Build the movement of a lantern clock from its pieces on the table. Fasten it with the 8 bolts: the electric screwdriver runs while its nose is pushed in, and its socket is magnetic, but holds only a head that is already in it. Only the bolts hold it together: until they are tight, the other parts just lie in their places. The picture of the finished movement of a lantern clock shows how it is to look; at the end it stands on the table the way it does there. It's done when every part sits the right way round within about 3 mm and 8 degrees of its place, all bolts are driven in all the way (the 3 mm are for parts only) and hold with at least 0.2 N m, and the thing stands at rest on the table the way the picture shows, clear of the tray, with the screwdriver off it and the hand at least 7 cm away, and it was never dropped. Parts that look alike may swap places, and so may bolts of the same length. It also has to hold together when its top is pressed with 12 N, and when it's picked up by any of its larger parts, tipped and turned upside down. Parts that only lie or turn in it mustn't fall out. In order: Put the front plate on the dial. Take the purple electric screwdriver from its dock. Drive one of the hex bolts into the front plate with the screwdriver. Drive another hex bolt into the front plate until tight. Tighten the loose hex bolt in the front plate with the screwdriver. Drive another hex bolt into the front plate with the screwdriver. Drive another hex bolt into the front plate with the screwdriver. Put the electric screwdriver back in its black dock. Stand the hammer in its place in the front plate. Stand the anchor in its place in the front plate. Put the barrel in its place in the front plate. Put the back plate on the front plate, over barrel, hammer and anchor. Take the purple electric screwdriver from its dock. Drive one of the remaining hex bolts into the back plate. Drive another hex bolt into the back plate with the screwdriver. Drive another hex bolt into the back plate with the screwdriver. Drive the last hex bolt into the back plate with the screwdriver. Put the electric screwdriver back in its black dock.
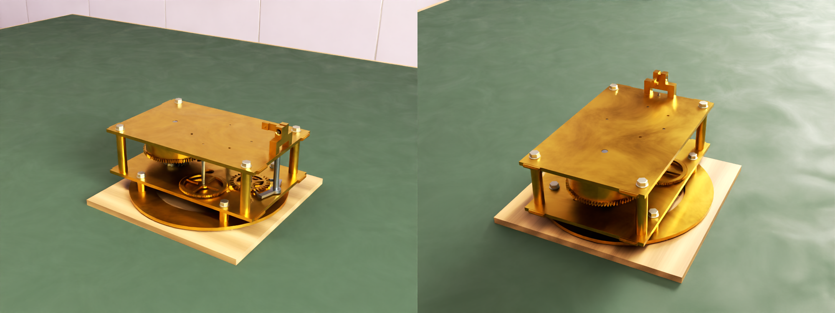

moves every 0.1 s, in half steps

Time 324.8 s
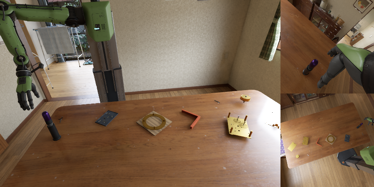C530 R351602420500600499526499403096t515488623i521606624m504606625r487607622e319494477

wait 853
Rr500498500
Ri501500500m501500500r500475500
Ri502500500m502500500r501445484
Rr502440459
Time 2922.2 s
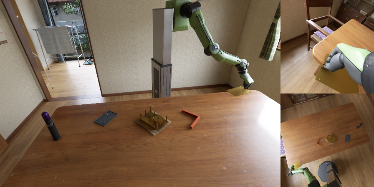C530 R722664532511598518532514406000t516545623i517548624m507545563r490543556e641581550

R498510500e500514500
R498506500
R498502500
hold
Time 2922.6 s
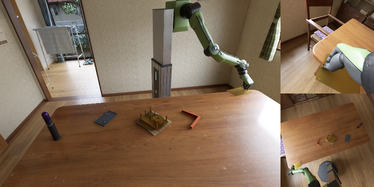C530 R722666532511598519532514406000t516545623i517548623m507545563r490543556e641583550

hold
hold
Rt502506498
hold
hold
Rt501506498
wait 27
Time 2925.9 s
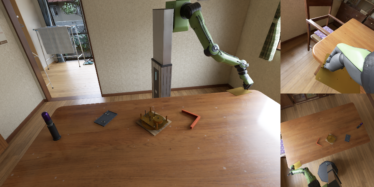C530 R722666532511598519532514406000t517546623i517547623m507545563r490543556e641583550

hold
hold
hold
hold
hold
hold
hold
hold
hold
hold
hold
Rt500505498
hold
hold
hold
hold
hold
hold
hold
hold
hold
hold
Rt499505498
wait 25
Rt498505498
hold
hold
hold
hold
hold
hold
hold
hold
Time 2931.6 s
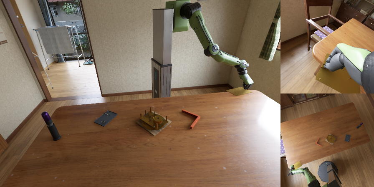C530 R722666532511598519532514406000t517546623i517547623m507545563r490543556e641583550

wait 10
Ri501493497
hold
hold
hold
hold
R500502500t499503499i500497499
Rt500501500i500499500
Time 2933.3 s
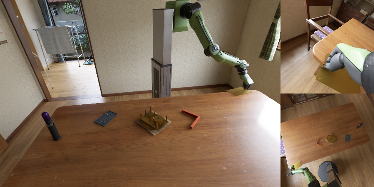C530 R722666532511598519532514406000t517545623i517547623m507545563r490543556e641583550

Rt500499500i500502500
Rt500497500i500503500
Rt500496500i500504500
Rt499491500i499509500m500500502r500499502
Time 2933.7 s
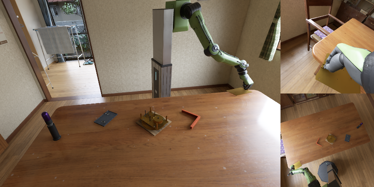C530 R722666532511598519532514406000t517542623i517550623m507545563r490543556e641583550

Rt498487501i498514502m500499505r500499505
Rt498488501i497513502m500499504r500497507
R500500502t499490501i498513502m500499507r500498506
Rt500496500i498513502m499500504r500499505
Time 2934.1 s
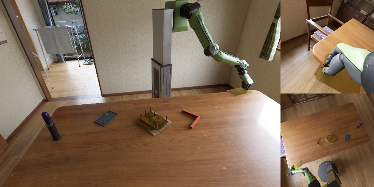C530 R722665532511598519532514406007t515529624i516559624m507543569r490540563e641583550

Rt500500501i498512502m499501504
Rt500502500i498511502m500500502
Ri498511502m500500502r500500501
Ri498511503m500500502
Ri498511503m500500502
Ri498511503
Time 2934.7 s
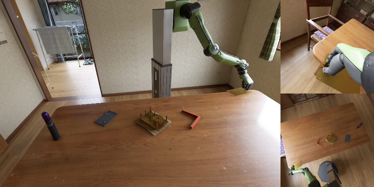C530 R722665532511598519532514406007t515530624i515562625m506544573r490540566e641583550

hold
Ri498512502
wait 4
Ri498513502
hold
hold
hold
Ri498514502
R499506496
R499502496
R499496496498500500500i498513502
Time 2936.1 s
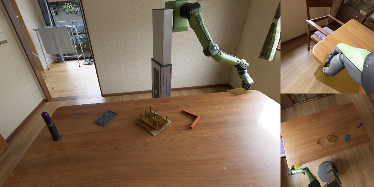C530 R722664532512598518532514406010t515530624i515567626m507544574r490540566e640583550

R500490498
R500484498498502500500i499505501
R498476500496502501500i500496500
R498466500496500499500i501490498
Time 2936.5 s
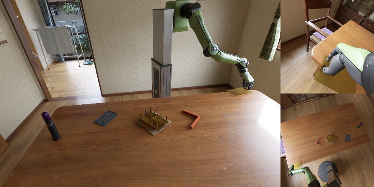C530 R721660531511598516531512406013t515530624i514573627m507544574r490540566e638583548

R498456499494500500500i502489498
R500458498494502500500
R500470500
R500484500
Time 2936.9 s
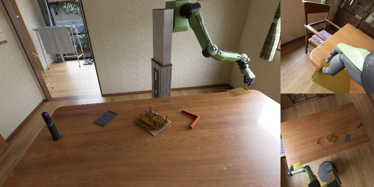C530 R721653531512598513530509405009t515530624i516564626m507543574r490540566e635583545

R498494500
hold
hold
hold
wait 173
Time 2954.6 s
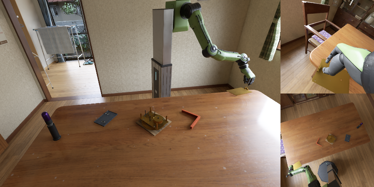C530 R721652531512598513530509405008t515530624i516564626m507543574r490540566e635583544

R500496500
R500486500
R500476500e500478498
R500472500e500468502
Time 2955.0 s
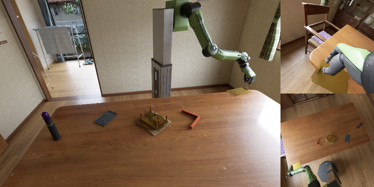C530 R721649531512598513530508405008t515530624i516564626m507543574r490540566e635581544

R500480500
R498494500500500500500
hold
hold
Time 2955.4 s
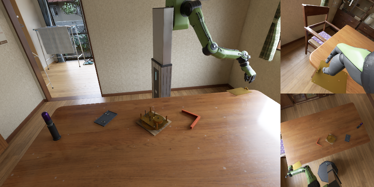C530 R721647531512598513530508405008t515530624i516564626m507543574r490540566e635578544

hold
hold
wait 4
Rt500499501i500502501m500500501
Rt500490502i500512502m499501512
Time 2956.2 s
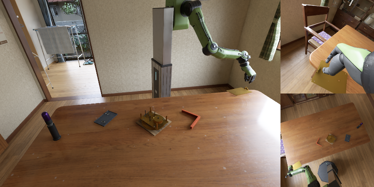C530 R721647531512598513530508405010t515529625i516565626m507543575r490540566e635578544

Rt500475503i501526502m498513534
Rt500464499i504534499m498542547
Rt500467496i508530496m499554538
Rm502549518
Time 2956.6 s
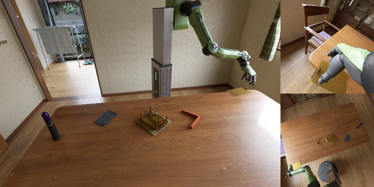C530 R721647531512598513530508405086t515493624i521601626m504587625r490540566e635578544

Rm502528503
Rm502512499
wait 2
Rm500501500
hold
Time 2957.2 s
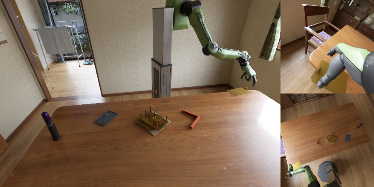C530 R721647531512598513530508405096t515488623i523602626m507606625r490540566e635578544

hold
R500500498 B502500496
R493500489498502500500 B509500485
R482504471496508499500 B518500469
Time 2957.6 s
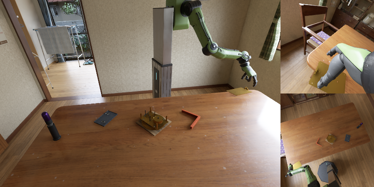C530 R719647526513599511527508404096t515488623i523602626m507607625r490540566e635578543

R472508456496512499500 B526499454
R464510449494514500500 B533498442
R458508451494512500500 B539498434
R462506464496510499500 B542497429
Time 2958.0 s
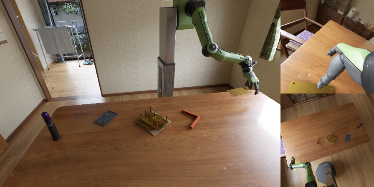C530 R707649497515599503501503400096t515488623i523602626m507607625r490540566e630577533

R471504476496508499500 B543497425
R479502483 B543497426
R492500494 B540497432
R507498502 B536498439
